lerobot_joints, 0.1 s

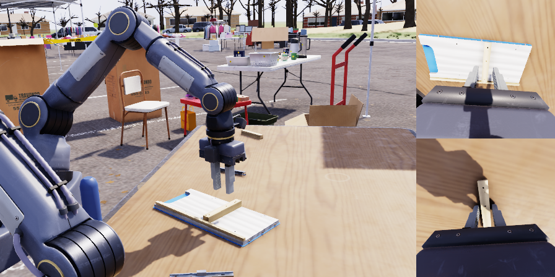R joints 18 47 -11 75 -12 51 -35, 525 -426 776, -1 0 -100, -29 96 1, 29. L joints -8 47 -2 79 -23 57 -101, 563 163 843, 2 2 -100, 86 -51 1, 32. Torso joints 455. Base. Camera 748 -757 1231, -22 94 -27, 97 22 -4
{"right_j1.pos": 18.0, "right_j2.pos": 46.7, "right_j3.pos": -11.4, "right_j4.pos": 74.8, "right_j5.pos": -12.5, "right_j6.pos": 51.2, "right_j7.pos": -35.2, "right_grip.pos": 26, "left_j1.pos": -8.3, "left_j2.pos": 47.4, "left_j3.pos": -2.1, "left_j4.pos": 79.1, "left_j5.pos": -23.4, "left_j6.pos": 57.1, "left_j7.pos": -100.8, "left_grip.pos": 29, "t1.pos": 454.7, "forward.pos": 0.0, "left.pos": 0.0, "turn_left.pos": 0.0}

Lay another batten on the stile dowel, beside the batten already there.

{"right_j1.pos": 18.0, "right_j2.pos": 46.7, "right_j3.pos": -11.4, "right_j4.pos": 74.8, "right_j5.pos": -12.5, "right_j6.pos": 51.2, "right_j7.pos": -35.2, "right_grip.pos": 0, "left_j1.pos": -8.3, "left_j2.pos": 47.4, "left_j3.pos": -2.1, "left_j4.pos": 79.1, "left_j5.pos": -23.5, "left_j6.pos": 57.1, "left_j7.pos": -100.8, "left_grip.pos": 29, "t1.pos": 454.7, "forward.pos": 0.0, "left.pos": 0.0, "turn_left.pos": 0.0}
